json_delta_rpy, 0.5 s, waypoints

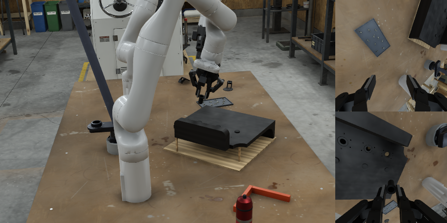R 321 1 211, -17 28 -94, -90 35 27, 22. L 375 459 208, -25 -44 -86, -31 -80 51, 66. Camera 100 -1606 814, 5 92 -38, 100 -7 -4

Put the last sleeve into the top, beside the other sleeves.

{"right": {"position": {"x": -37.6, "y": -33.2, "z": -52.4}, "rotation": {"roll": -15.0, "pitch": -8.8, "yaw": -0.1}, "grip": 0.00}, "left": {"position": {"x": -0.4, "y": 109.2, "z": -27.7}, "rotation": {"roll": 11.9, "pitch": 6.8, "yaw": 17.1}}}
